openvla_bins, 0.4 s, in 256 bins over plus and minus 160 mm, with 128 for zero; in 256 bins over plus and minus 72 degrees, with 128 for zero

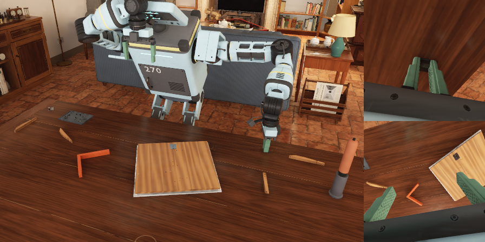R -173 -261 1268, 0 87 49, 94 17 -29, 110. L 368 117 1349, -1 87 50, 10 -49 86, 17. Base. Camera 784, 1 -87 -50

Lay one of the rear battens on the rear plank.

124 129 129 128 130 129 162 128 126 127 128 128 128 0 128 128 128
